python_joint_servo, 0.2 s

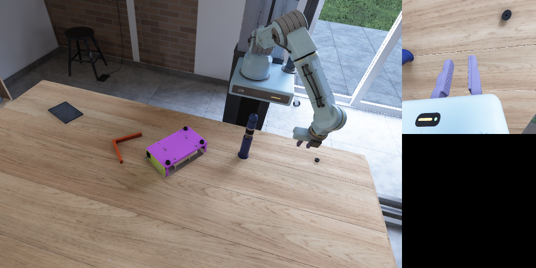R joints -9 56 32 89 -42 67 25, 515 267 127, -27 -3 -96, -8 100 -1, 27. Torso joints 564. Base. Camera 1322 -8 825, -71 -14 -69, -26 96 7
arm.servo_j([-0.156, 0.975, 0.557, 1.562, -0.726, 1.169, 0.429])
arm.gripper.move(0.027)
torso.move(0.564)
base.move(0.000, 0.000, 0.000)

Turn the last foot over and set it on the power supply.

arm.servo_j([-0.246, 0.971, 0.527, 1.613, -0.696, 0.971, 0.742])
